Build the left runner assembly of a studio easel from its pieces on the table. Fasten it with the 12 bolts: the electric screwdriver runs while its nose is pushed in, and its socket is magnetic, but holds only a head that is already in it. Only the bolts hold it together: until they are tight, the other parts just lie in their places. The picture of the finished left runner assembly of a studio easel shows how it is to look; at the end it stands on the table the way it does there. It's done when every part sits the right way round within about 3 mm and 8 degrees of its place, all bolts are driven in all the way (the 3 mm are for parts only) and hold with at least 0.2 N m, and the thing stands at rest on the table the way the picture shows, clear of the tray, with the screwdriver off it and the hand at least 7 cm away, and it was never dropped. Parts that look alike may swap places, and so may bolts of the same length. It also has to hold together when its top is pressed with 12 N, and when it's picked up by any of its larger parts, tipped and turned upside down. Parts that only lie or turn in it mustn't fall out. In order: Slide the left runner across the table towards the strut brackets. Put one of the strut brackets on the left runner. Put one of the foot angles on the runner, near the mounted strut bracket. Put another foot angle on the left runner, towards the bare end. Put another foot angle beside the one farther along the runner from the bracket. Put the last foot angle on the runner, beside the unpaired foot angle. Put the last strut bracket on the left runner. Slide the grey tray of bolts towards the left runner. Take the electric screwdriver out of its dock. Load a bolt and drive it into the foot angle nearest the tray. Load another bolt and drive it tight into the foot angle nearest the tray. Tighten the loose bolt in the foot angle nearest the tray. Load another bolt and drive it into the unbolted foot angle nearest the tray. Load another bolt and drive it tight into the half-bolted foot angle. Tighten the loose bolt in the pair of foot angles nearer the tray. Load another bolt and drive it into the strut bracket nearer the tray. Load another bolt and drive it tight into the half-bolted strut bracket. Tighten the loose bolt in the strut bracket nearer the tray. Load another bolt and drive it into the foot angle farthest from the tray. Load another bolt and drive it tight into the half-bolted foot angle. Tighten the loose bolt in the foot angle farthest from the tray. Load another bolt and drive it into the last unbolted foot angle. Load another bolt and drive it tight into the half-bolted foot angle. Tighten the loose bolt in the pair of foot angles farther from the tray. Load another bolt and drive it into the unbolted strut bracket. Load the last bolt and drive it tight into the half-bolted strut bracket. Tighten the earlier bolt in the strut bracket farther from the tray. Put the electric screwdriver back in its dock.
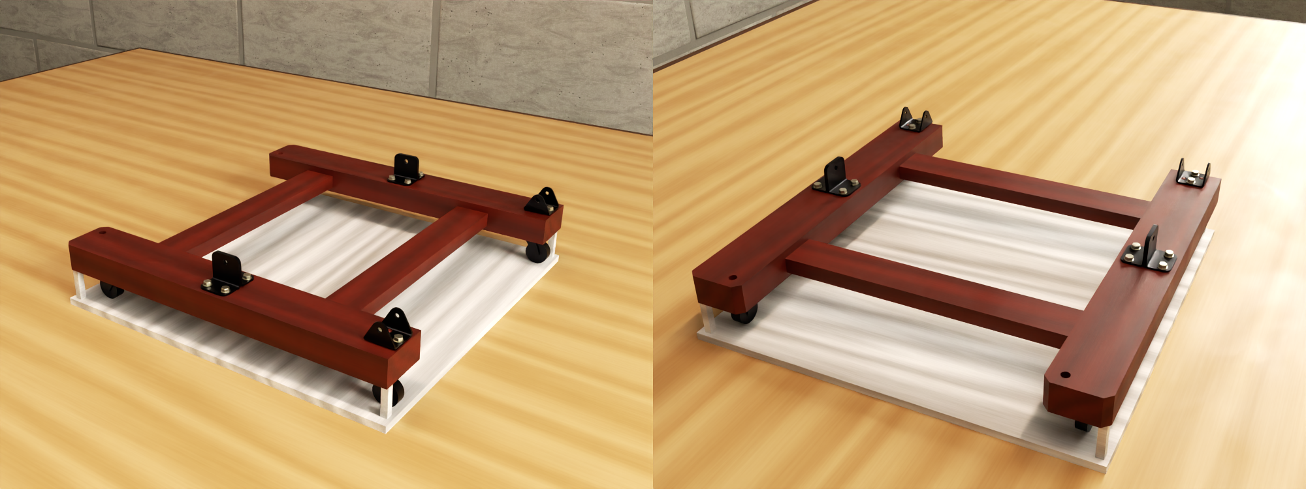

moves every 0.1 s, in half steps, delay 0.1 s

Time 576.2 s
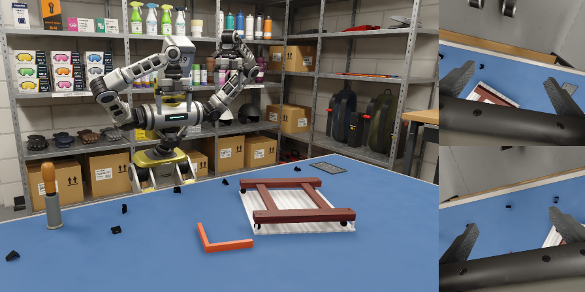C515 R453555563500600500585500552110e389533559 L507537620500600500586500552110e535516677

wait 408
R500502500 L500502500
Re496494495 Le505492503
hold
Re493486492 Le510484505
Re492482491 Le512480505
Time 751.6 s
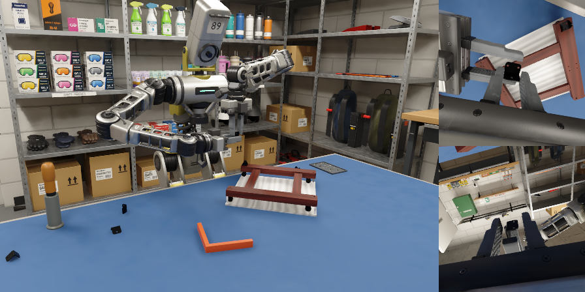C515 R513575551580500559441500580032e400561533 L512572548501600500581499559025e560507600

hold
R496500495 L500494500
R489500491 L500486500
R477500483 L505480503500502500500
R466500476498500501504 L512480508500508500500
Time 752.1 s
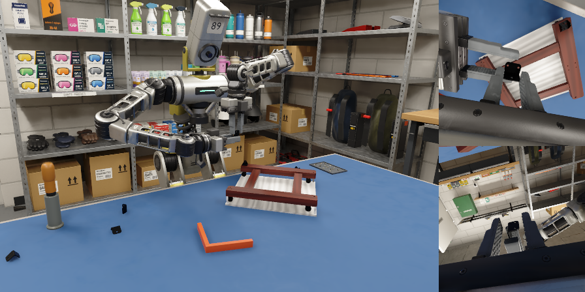C515 R511575550580500559441500580032e399561533 L512570548501600500581499559025e560506601

R454504469492500509500 L527492519500516500500
R443510462484500522500 L543510528500524500500e540502531
R433516463475500535500 L557530535500530500500
R427520465466500546500 L564544540501536502500
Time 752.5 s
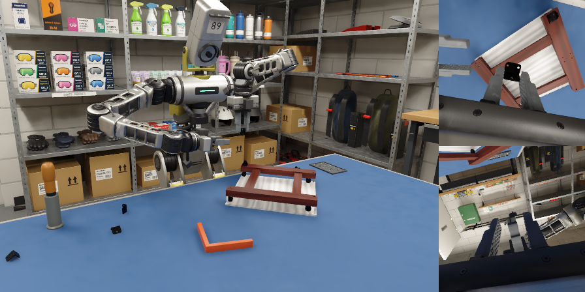C515 R500577542580515559441500581036e392555535 L519570553501600499589500546025e566506605

R422524462459500554500 L567550543501538502500
R419526459456498559505 L568548544500538500500e555526551
R417526456453498562500 L565548544500538500500
R414526456453500562500 L567550543502538499500
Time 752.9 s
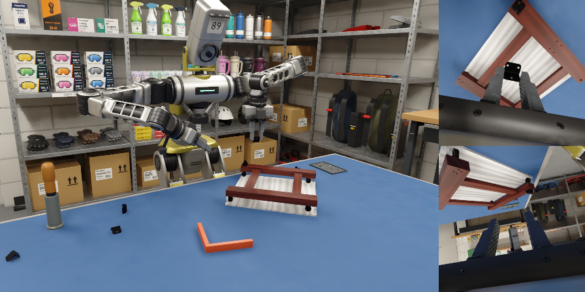C515 R482582534563562547441500580041e383543539 L534581562500600499598500519025e579512615

R411524456453500562500 L567550543502538499500
R407520457453500562500 L567550543502538499500
R414516459458500558500 L562550541500534500500e530528556
R423512464464498550504 L557550538500530500500
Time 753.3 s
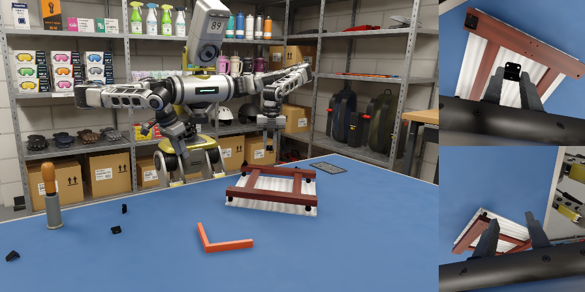C515 R462587524526595518441501581041e381537541 L549592572500600500600500490025e588520627

R444508472472498538500 L545548527500524497500
R466504482483498526497 L527546519500516497500
R482504492491498514500e506490495 L512536508500508500500
L507524502
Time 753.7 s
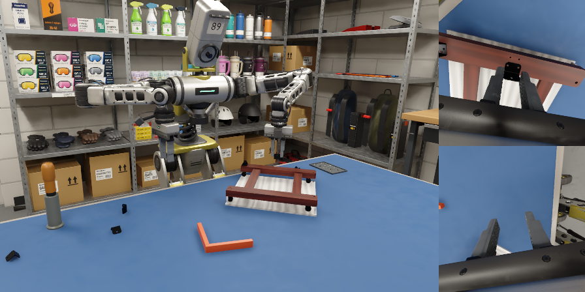C515 R451588519502600501441500581042e381536540 L557603577501600500597499474025e593526636

L502512499
R501502502501500502500
hold
L500500500
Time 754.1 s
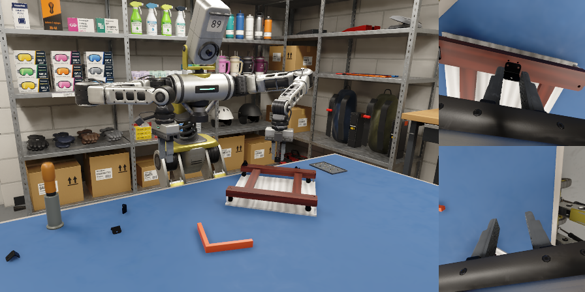C515 R451588519500600500441500580042e382535540 L558605577500600500597500474025e593526635

hold
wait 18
L500504500502500499500
L499510498
L499516498503500497500
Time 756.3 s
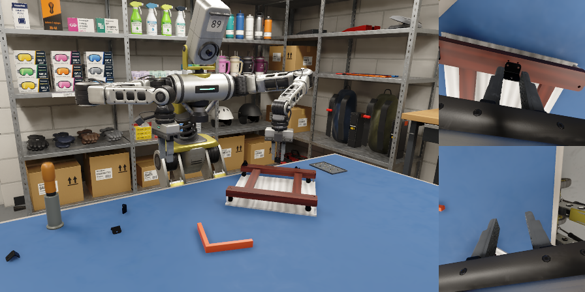C515 R451588519500600500441500580042e382535540 L558606577501600501597499474025e593526635

L500520497504500499500
L502522499504500499500
L500520500
L500512500
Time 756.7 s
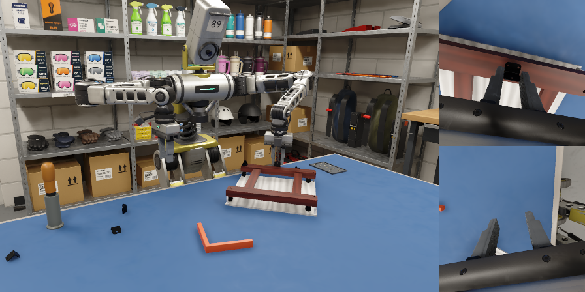C515 R451588519500600500441500580042e382535540 L558610577502600504597499474025e592528632

L500504497
L502502499
L500502500
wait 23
L497502500
hold
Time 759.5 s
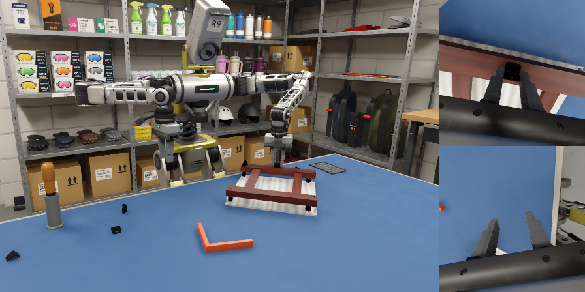C515 R451588519500600500441500580042e382535540 L558611576502600503597499474025e592529631

hold
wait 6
L501502502
L503502503
hold
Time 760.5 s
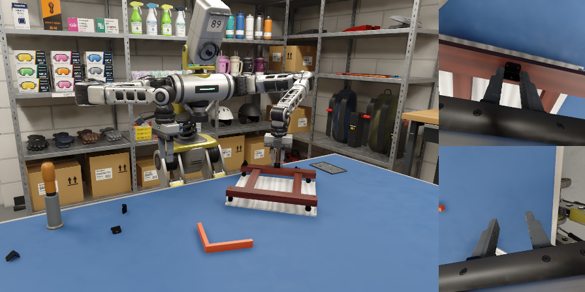C515 R451588519500600500441500580042e382535540 L557611576502600503597499474025e592529631

hold
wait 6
L501500502500500500512
hold
hold
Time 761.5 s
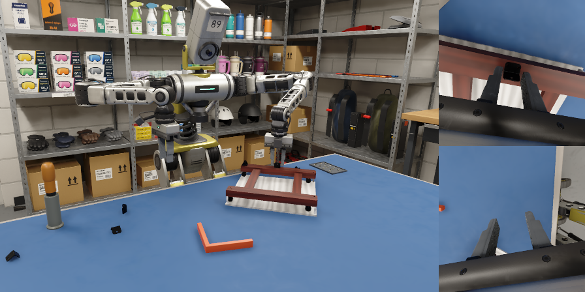C515 R451588519500600500441500580042e382535540 L558611577502600503597499474037e592529632

hold
L500498500
L500492500
L500482500
L499472498
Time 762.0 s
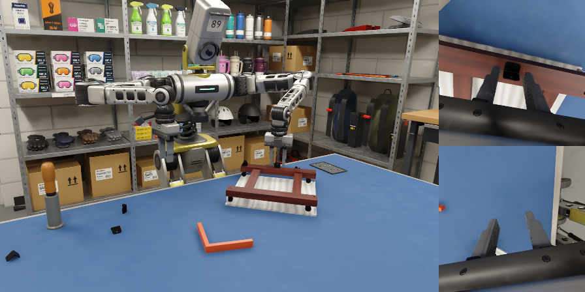C515 R451588519500600500441500580042e382535540 L558610577502600503597499474037e592529632

L499466498
L500462500
L500466500
L502478499
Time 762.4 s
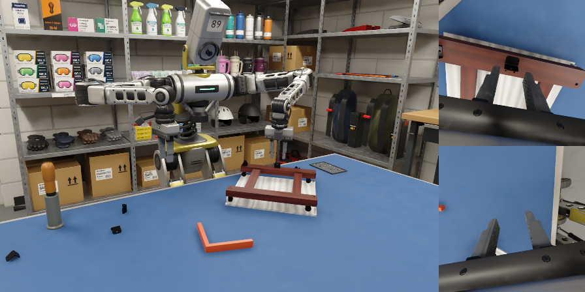C515 R451588519500600500441500580042e382535540 L558602577502600503597499474037e592526633

L502488499
L500494500
hold
L500500500
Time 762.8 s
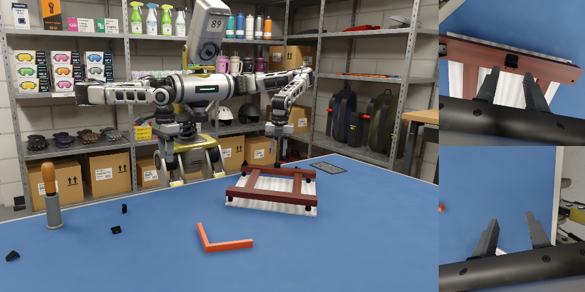C515 R451588519500600500441500580042e382535540 L558600577502600503597499474037e592524634

Le497492497
hold
hold
hold
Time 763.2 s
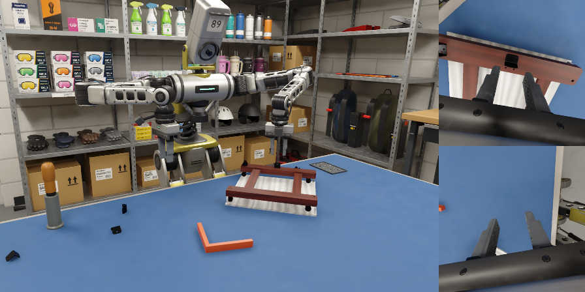C515 R451588519500600500441500580042e382535540 L558600577502600503597499474037e592523634

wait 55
R500498500
R500494500
R500486500
R500476500
R500462500
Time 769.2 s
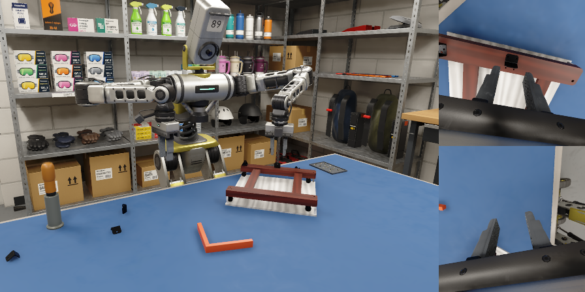C515 R451586519500600500441500580042e382535540 L558600577502600503597499474037e592523634

R502452499
R502450499
R500454500
R500464500
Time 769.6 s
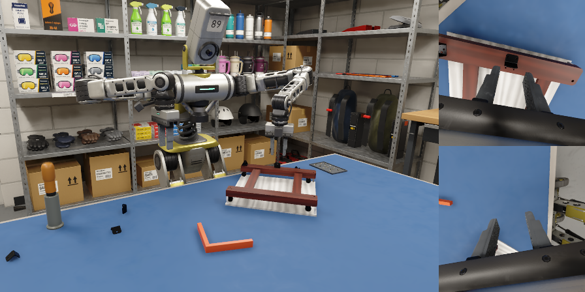C515 R451576519501600500441500580042e382533539 L558600577502600503597499474037e592523634

R500478500
R500490500
hold
hold
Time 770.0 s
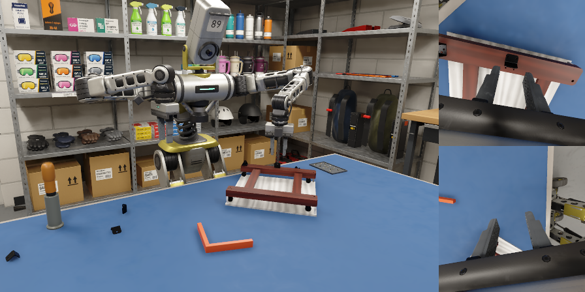C515 R451571519500600500441500580042e383532539 L558600577502600503597499474037e592523634

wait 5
B496500500
B483500500
B468500500
B458500500
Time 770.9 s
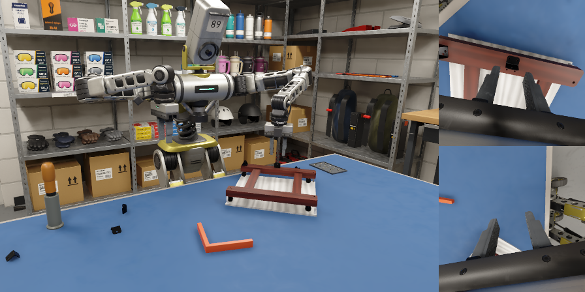C515 R450572521500600500441500580042e382532541 L557600579502600504597499474037e591523636

B459500500
B469500500
B486500500
R502502496 B498500497
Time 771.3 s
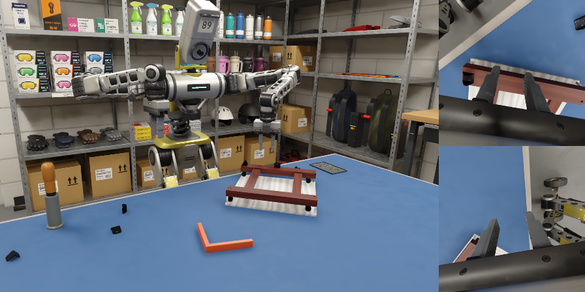C515 R440571536501600500441500580042e373532556 L547600594502600503597499474037e582523651

R496502495 L499502493502502499500 B503500492
R484500500500504500500 L492500488502504499500 B502500485
R477500504500506500500 L487498485500506500500 B500500477
R476500505500506500500 L486500483500506500500 B499500471
